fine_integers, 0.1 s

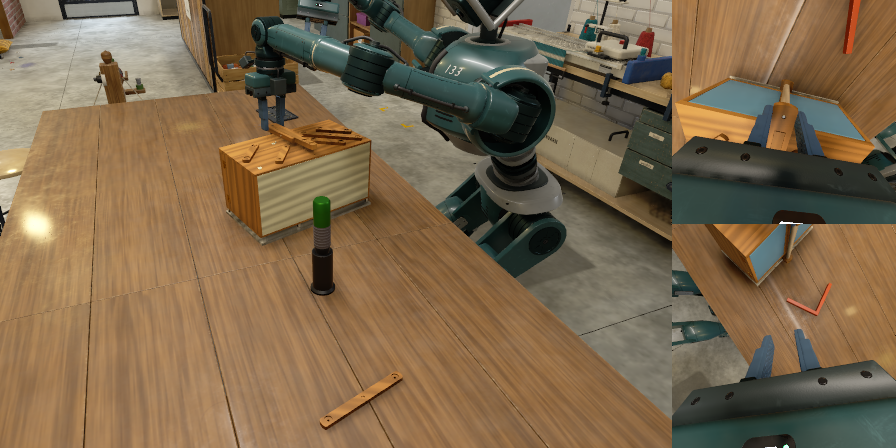R 414 -262 1061, 18 39 -90, 98 -7 17, 30. L 532 -5 945, 2 7 -100, -86 -50 -5, 31. Base. Camera 504 1141 1373, -9 -84 -53, -99 11 0
41371,-26238,106125,-21042,-20261,-6118,2996,53192,-491,94471,-26618,15332,209,3134,0,0,0

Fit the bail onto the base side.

41426,-26237,106096,-21043,-20261,-6109,2996,53028,51,94371,-26701,15367,-144,105,-1,23,-2
